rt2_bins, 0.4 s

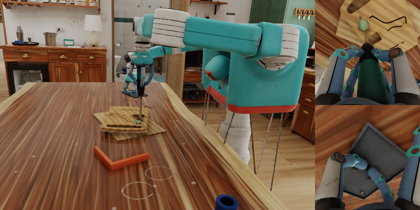R 444 -540 763, -1 2 -100, -92 -40 0, 7, tips 0 -10 111, 94 0 110, 0 10 111, -95 0 110. L 419 -21 948, 0 -5 -100, 100 8 0, 21, tips 0 18 122, 17 0 122, 0 -16 122, -18 0 123. Base. Camera 477 953 1166, -12 -95 -30, -99 12 5

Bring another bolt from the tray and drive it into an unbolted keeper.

0 128 127 125 128 128 128 240 128 128 128 128 128 128 128 128 128 128 128 128 128 128 128 128 128 128 244 128 128 128 128 128 128 128 128 128 128 128 128 128 128 128
